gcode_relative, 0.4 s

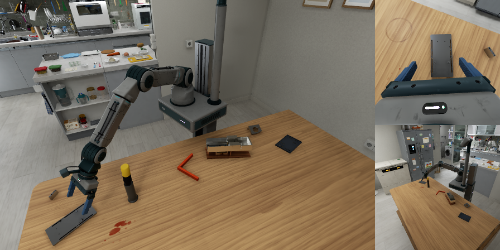R 800 233 104, 57 8 -82, 19 -98 4, 110. Base. Camera 744 870 811, -52 -62 -59, -76 65 -2

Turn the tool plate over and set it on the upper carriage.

G91 G1 X40.5 Y-9.8 Z-46.2 A3.4 B-7.0 C-3.0 S110.0
